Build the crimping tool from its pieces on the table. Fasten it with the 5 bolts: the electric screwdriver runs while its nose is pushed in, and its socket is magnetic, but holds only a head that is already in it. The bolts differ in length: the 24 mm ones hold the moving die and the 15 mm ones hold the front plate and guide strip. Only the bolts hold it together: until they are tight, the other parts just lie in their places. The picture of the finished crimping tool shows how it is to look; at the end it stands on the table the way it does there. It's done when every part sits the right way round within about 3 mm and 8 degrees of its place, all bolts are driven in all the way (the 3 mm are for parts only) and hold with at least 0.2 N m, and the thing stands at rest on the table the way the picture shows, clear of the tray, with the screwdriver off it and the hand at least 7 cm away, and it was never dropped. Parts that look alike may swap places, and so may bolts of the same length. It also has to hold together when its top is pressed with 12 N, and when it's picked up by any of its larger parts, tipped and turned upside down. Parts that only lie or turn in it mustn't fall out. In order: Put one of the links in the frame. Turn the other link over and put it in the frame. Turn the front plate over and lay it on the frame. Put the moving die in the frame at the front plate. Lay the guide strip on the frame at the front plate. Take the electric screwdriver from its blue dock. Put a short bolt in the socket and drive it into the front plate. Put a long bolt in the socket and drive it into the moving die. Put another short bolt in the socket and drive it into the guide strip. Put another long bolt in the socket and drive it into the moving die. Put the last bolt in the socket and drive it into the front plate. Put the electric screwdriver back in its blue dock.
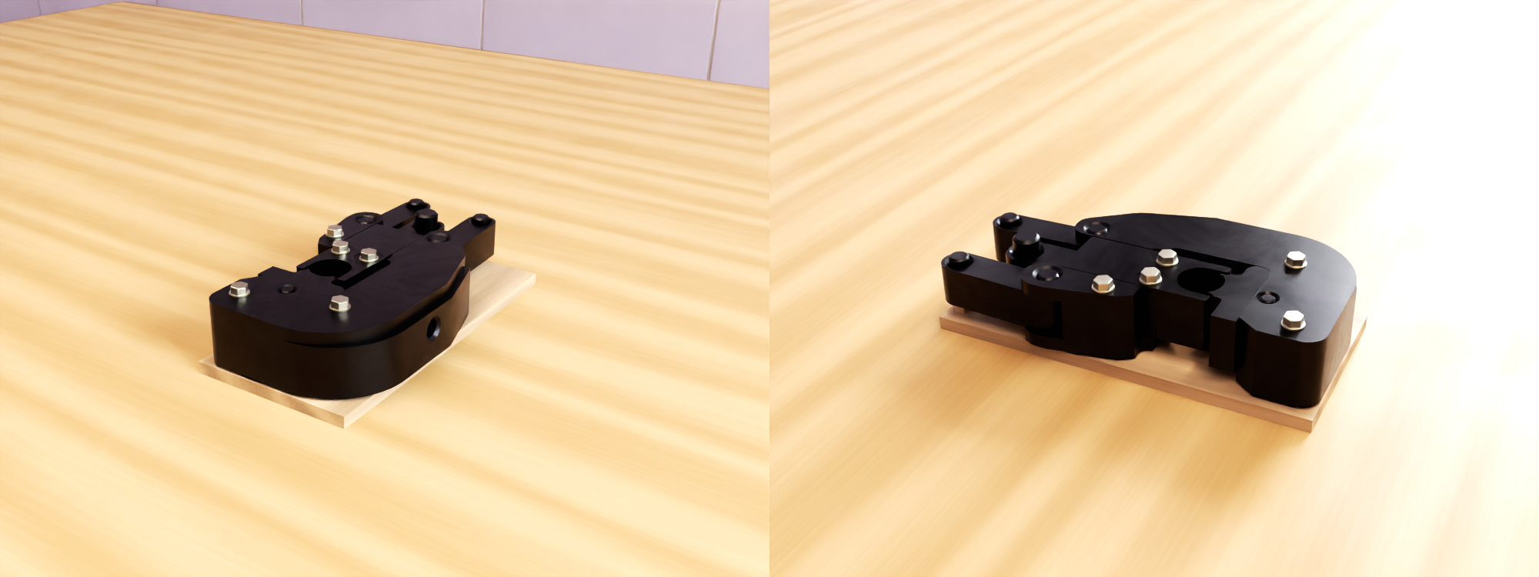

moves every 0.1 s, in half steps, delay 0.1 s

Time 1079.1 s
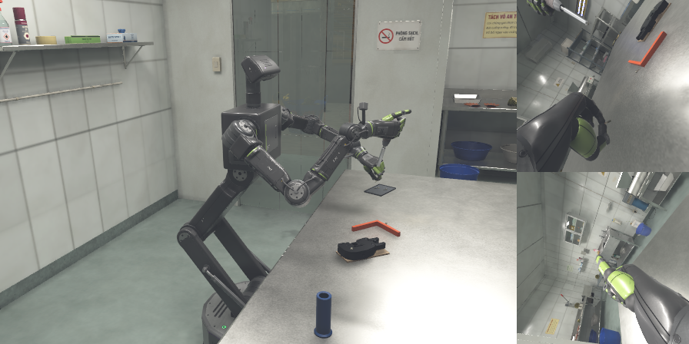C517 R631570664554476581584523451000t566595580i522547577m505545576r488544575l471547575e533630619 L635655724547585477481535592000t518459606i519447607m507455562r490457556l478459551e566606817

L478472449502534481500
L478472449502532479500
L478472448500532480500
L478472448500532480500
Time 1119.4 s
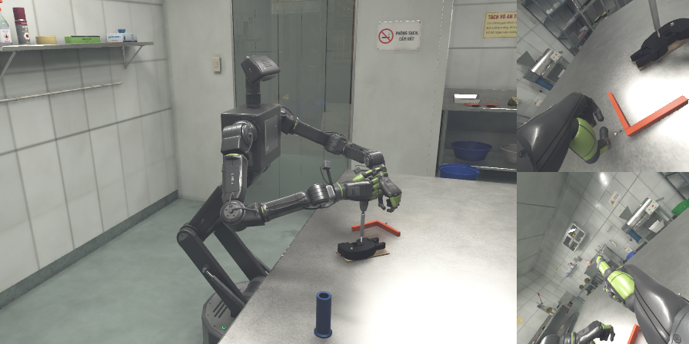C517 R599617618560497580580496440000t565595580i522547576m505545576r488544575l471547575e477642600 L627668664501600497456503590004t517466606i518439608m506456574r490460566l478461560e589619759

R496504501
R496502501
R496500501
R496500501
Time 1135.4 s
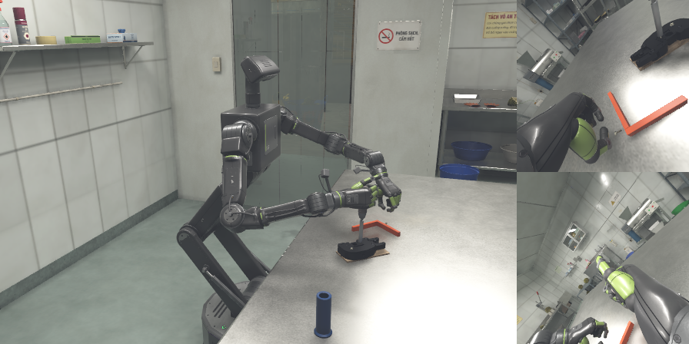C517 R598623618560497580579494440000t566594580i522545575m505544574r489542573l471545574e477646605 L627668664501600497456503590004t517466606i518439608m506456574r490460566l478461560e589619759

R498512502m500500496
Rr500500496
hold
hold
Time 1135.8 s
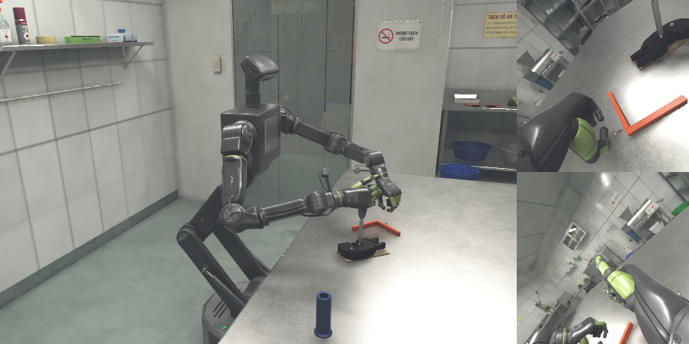C517 R598623618560499580579494440000t566594580i522545574m505543574r489541573l471545574e477646604 L627668664501600497456503590004t517466606i518439608m506456574r490460566l478461560e589619759

R500510502m500500496
hold
hold
Rm500500495
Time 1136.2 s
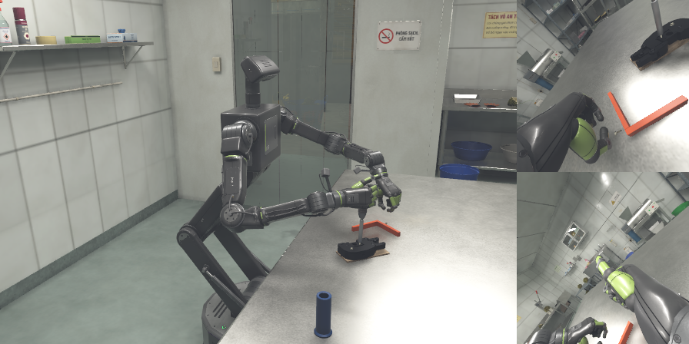C517 R598623618560499580580494440000t566594580i522545574m505543574r489541573l471545574e477646604 L627668664501600497456503590004t517466606i518439608m506456574r490460566l478461560e589619758

hold
hold
hold
hold
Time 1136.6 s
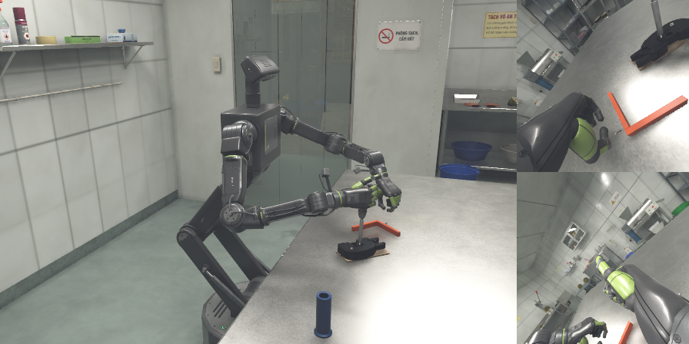C517 R598623618560499580580494440000t566594580i522545574m505543573r489541573l471545574e477646604 L627668664501600497456503590004t517466606i518439608m506456574r490460566l478461560e589619758

hold
hold
hold
R498512502
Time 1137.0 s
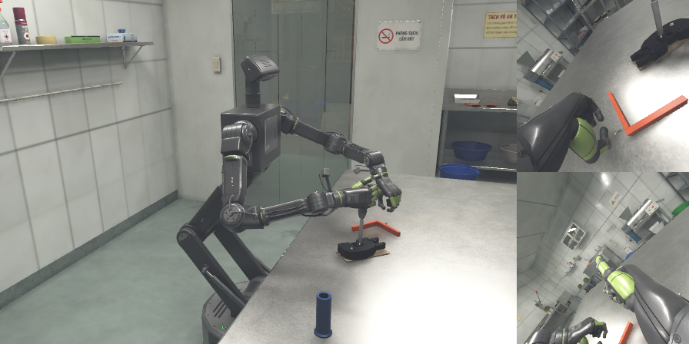C517 R598623618560499580580494440000t566594580i522545574m505543573r489541573l471545574e477646604 L627668664501600497456503590004t517466606i518439608m506456574r490460566l478461560e589619758

hold
R498510502
hold
hold
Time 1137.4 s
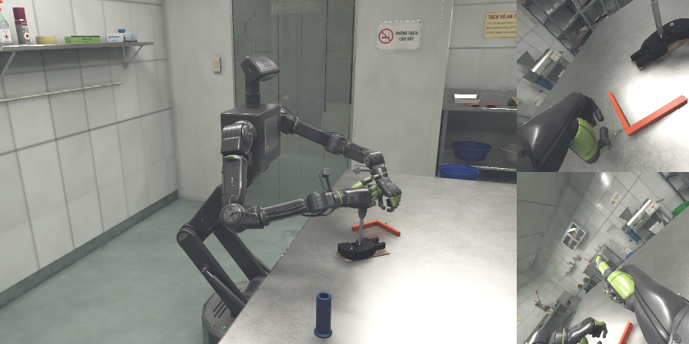C517 R598623618560499580580494440000t566594580i522545574m505543573r489541573l471545574e477646604 L627668664501600497456503590004t517466606i518439608m506456574r490460566l478461560e589619759

hold
hold
hold
hold
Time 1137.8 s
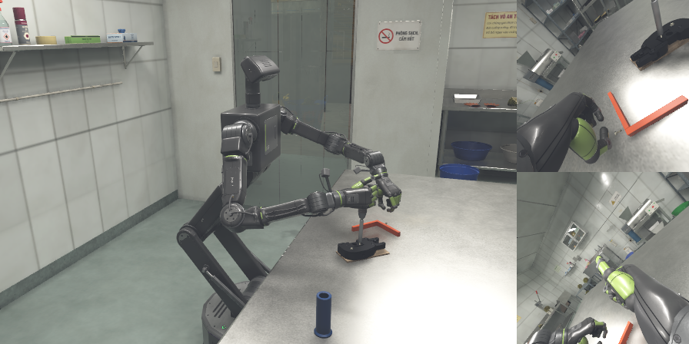C517 R598623618560499580579494440000t566594580i522545574m505543573r489541573l471545574e477646604 L627668664501600497456503590004t517466606i518439608m506456574r490460566l478461560e589619758

hold
hold
R498512502
hold
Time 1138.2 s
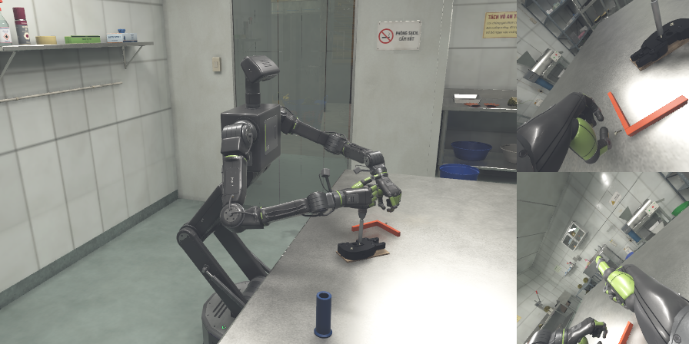C517 R598623618560499580579494440000t566594580i522545574m505543573r489541573l471545574e477646604 L627668664501600497456503590004t517466606i518439608m506456574r490460566l478461560e589619758

hold
R499510504
hold
R498510502
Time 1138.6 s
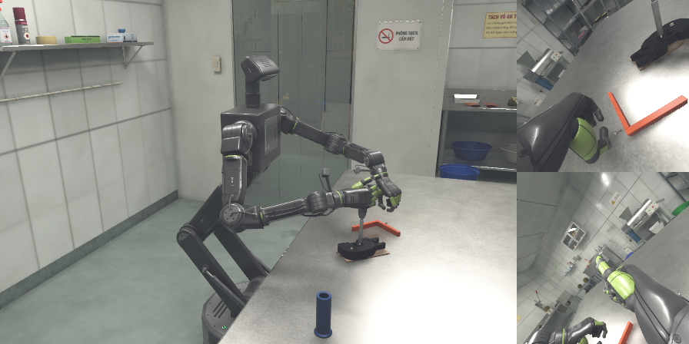C517 R598623618560499580580494440000t566594580i522545574m505543573r489541573l471545573e477646604 L627668664501600497456503590004t517466606i518439608m506456574r490460566l478461560e589619758

hold
hold
Re524550570
Rm500500497r500500498l500500498
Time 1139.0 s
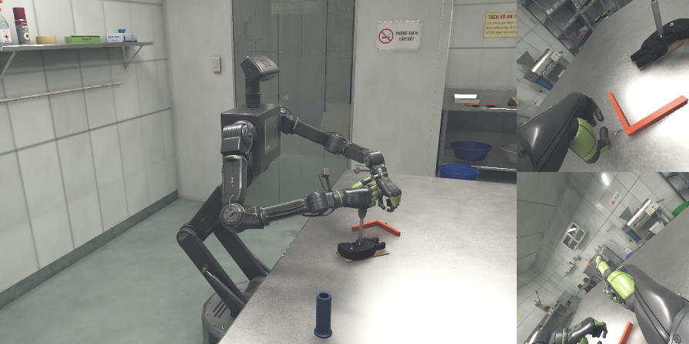C517 R598623618560499580580493440000t566594580i522545574m505543573r489541573l471545573e479649609 L627668664501600497456503590004t517466606i518439608m506456574r490460566l478461560e589619759

R498506502
R498504502i501499496m500500495r499500496l500499498
R498502502
R498500502
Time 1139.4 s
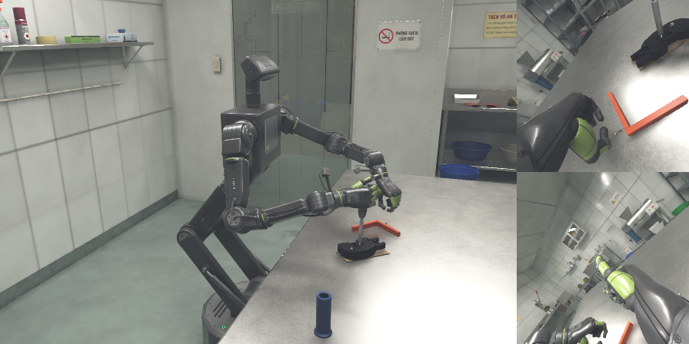C517 R598623618560499580580494440000t567594580i522544574m505542573r488540573l471544573e480651612 L627668664501600497456503590004t517466606i518439608m506456574r490460566l478461560e589619759

R498500502i500500496m500501495r500500495
hold
R498500502
hold
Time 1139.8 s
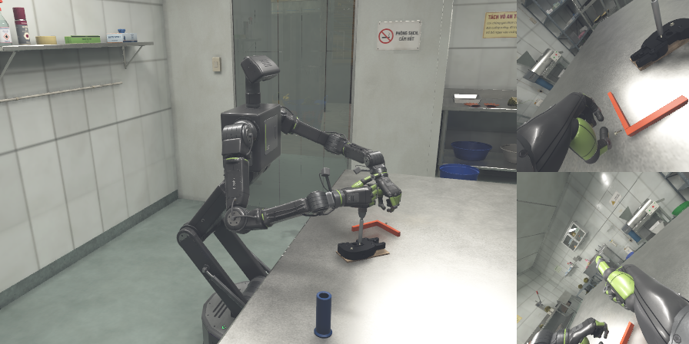C517 R598622618560498580580494440000t567594580i522544574m505542573r488540572l471544573e480651612 L627668664501600497456503590004t517466606i518439608m506456574r490460566l478461560e589619759

R498500502
hold
hold
hold
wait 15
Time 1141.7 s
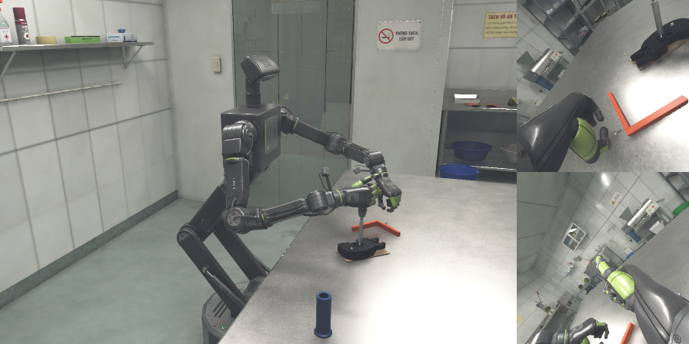C517 R598622618560498580579494440000t567594580i522544574m505542573r488540572l471544573e480651612 L627668664501600497456503590004t517466606i518439608m506456574r490460566l478461560e589619759

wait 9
R498504502
hold
R498502502
hold
hold
hold
hold
hold
hold
Re509512521
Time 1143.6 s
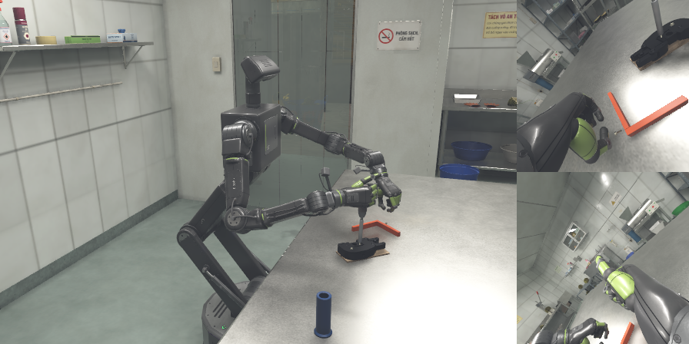C517 R598622618560498580579494440000t567594580i522544574m505542573r488540572l471544573e480651612 L627668664501600497456503590004t517466606i518439608m506456574r490460566l478461560e589619759

hold
hold
hold
hold
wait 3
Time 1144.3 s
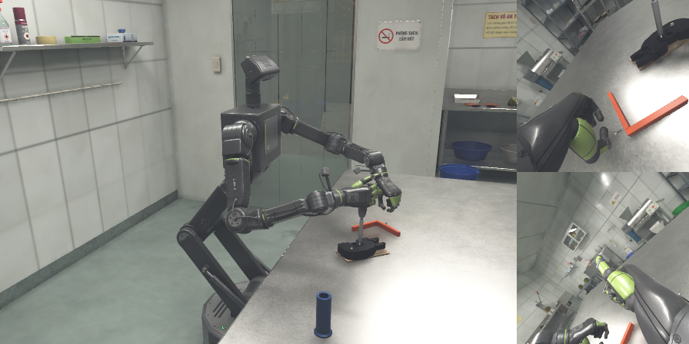C517 R598622618560498580580494440000t567594580i522544574m505542573r488540572l471544573e481652614 L627668664501600497456503590004t517466606i518439608m506456574r490460566l478461560e589619759

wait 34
R498500502
hold
R498500502i500500496
hold
hold
hold
hold
hold
hold
hold
hold
hold
hold
hold
hold
hold
hold
hold
hold
hold
hold
hold
hold
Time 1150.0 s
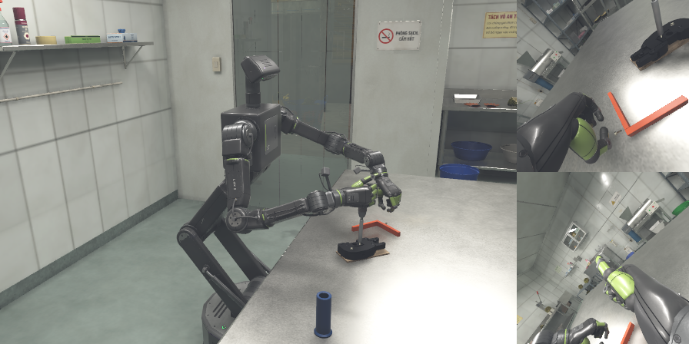C517 R598622618560498580580494440000t567594580i522544574m505542573r488540572l471544573e481652614 L627668664501600497456503590004t517466606i518439608m506456574r490460566l478461560e589619759

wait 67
R498498502
R498496502
R498494502
R498492502
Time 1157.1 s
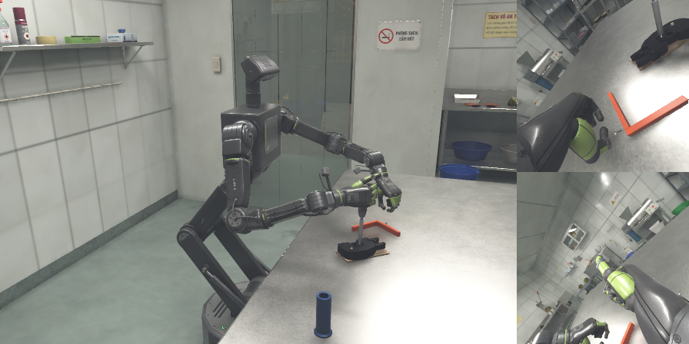C517 R598622618560498580580494440000t566594580i522543574m505542573r488540572l471544573e481652614 L628668664501600497456503590004t517466606i518439608m506456574r490460566l478461560e589619759

hold
R497492503
hold
hold
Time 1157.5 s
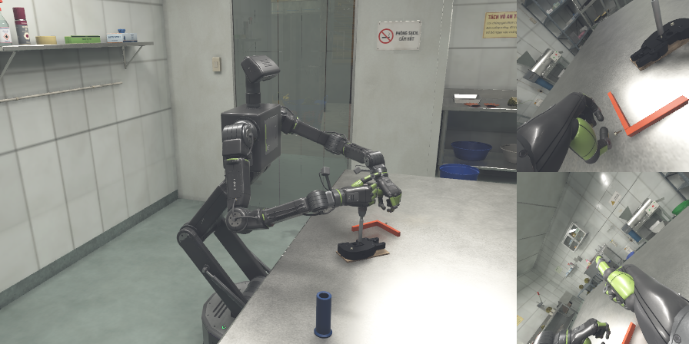C517 R598621618560497580580494440000t566594580i522543574m505542573r488540572l471544573e481652614 L627668664501600497456503590004t517466606i518439608m506456574r490460566l478461560e589619759

hold
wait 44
R498496502502502500500
R498496500502502498500
R501496504
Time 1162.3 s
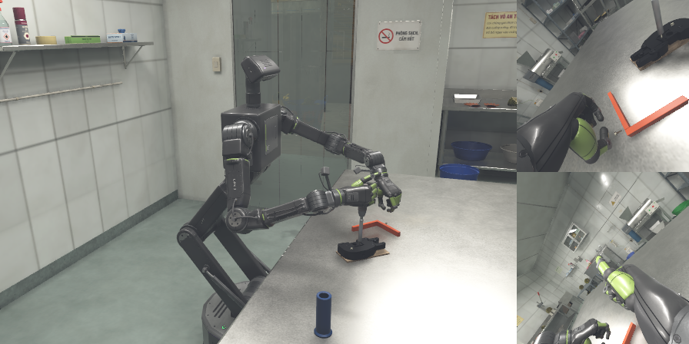C517 R598621617561496579579494439000t566594580i522543574m505542573r488540572l471544573e481653614 L627668664501600497456503590004t517466606i518439608m506456574r490460566l478461560e589619759

R503496505
R505496505
R505496503
R505496503
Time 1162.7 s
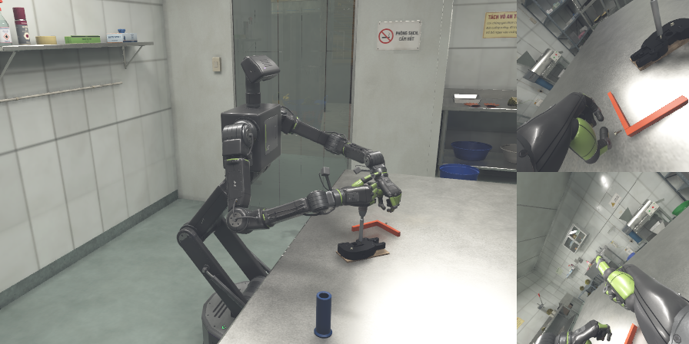C517 R599621618561496579579494439000t566594580i522543574m505542573r488540572l471544573e482653614 L627668664501600497456503590004t517466606i518439608m506456574r490460566l478461560e589619759

hold
R498496502
R494496501
R494496501
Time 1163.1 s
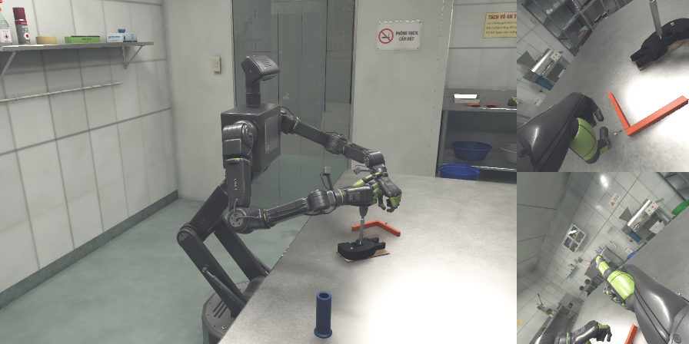C517 R599621618561496579579494439000t566594580i522543574m505542573r488540572l471544573e482653614 L627668664501600497456503590004t517466606i518439608m506456574r490460566l478461560e589619759

R494498501
hold
hold
hold
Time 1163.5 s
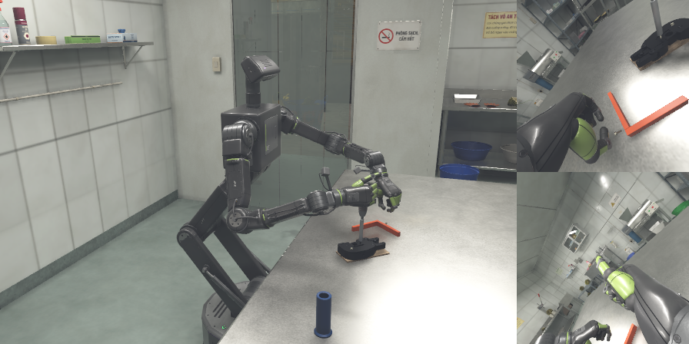C517 R599621618561495579579494439000t566594580i522543574m505542573r488540572l471544573e482653615 L627668664501600497456503590004t517466606i518439608m506456574r490460566l478461560e589619759

R498496502498500498500
hold
hold
hold
hold
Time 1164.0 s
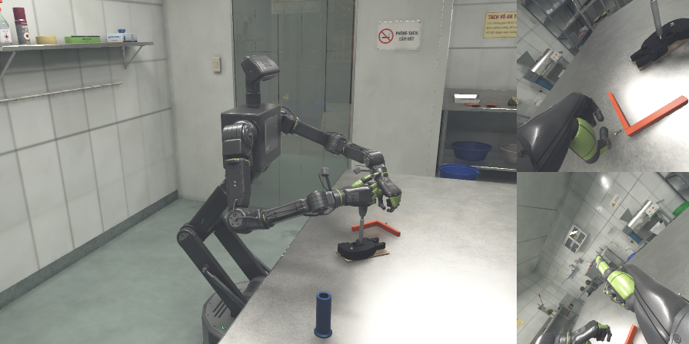C517 R598621618561495579579493439000t566594580i522543574m505542573r488540572l471544573e482653615 L627668664501600497456503590004t517466606i518439608m506456574r490460566l478461560e589619759

hold
hold
hold
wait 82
R497496503498498498500
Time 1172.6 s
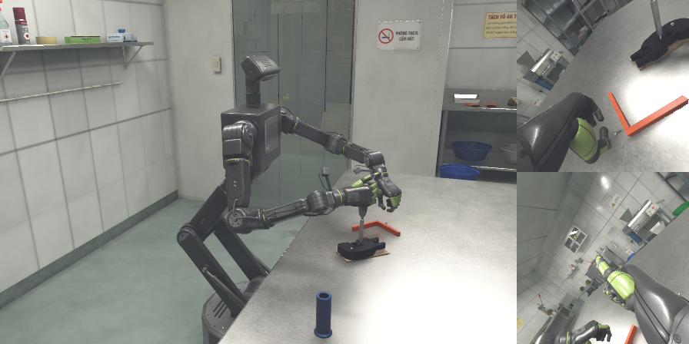C517 R598621618561495579579493439000t566594580i522543574m505542573r488540572l471544573e482653615 L627668664501600497456503590004t517466606i518439608m506456574r490460566l478461560e589619759

hold
R498496500498500498500
R502496498
R503498497
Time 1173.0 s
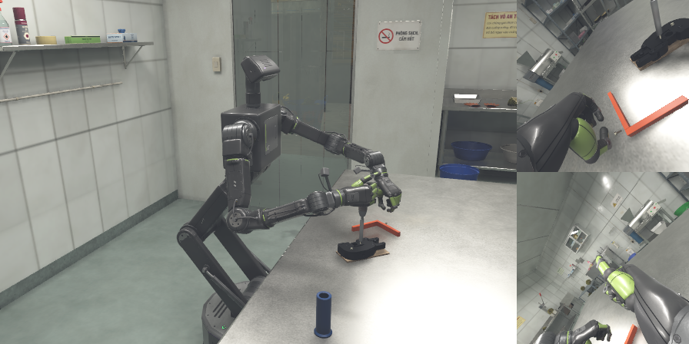C517 R598621617561495579579492439000t566594580i522543574m505542573r488540572l471544573e482653615 L627668664501600497456503590004t517466606i518439608m506456574r490460566l478461560e589619759

R504498499
R502496502
R503496505
R499496506
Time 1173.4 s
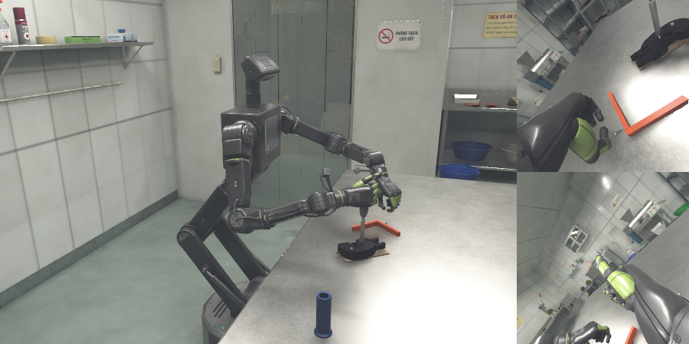C517 R599621617561495579579492439000t566594580i522543574m505542573r488540572l471544573e483653615 L627668664501600497456503590004t517466606i518439608m506456574r490460566l478461560e589619759

R496496509
R493496508m500501495
R493496506
R493496504
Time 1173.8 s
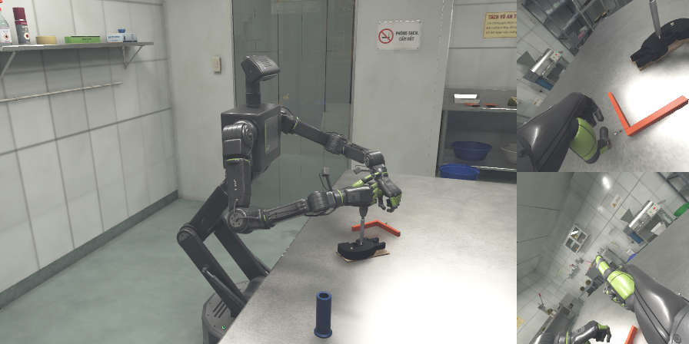C517 R599621618561496579579492439000t566594580i522543574m505542573r488540572l471544573e482653615 L627668664501600497456503590004t517466606i518439608m506456574r490460566l478461560e589619759

hold
hold
hold
hold
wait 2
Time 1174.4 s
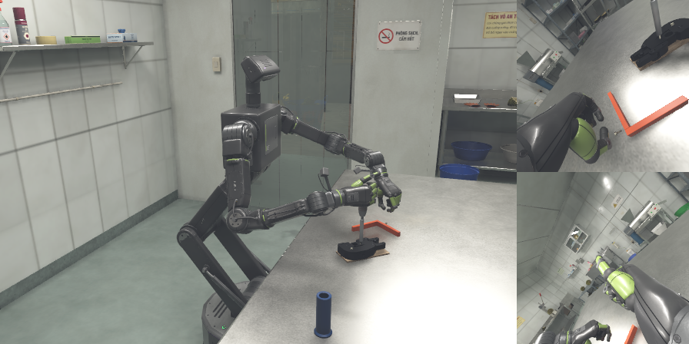C517 R598621618560495580579492439000t566594580i522543574m505542573r488540572l471544573e482653615 L627668664501600497456503590004t517466606i518439608m506456574r490460566l478461560e589619759

hold
hold
hold
hold
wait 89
